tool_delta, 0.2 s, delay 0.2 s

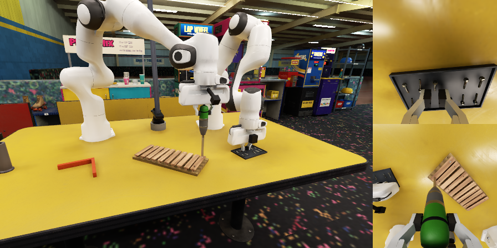R 71 176 711, 0 100 1, -95 0 -31, 36. L 293 379 818, 1 100 0, 92 -1 40, 11. Camera 401, 0 30 95, 100 -1 0

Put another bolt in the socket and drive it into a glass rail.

R500500500500500500464 L500500506500500501500
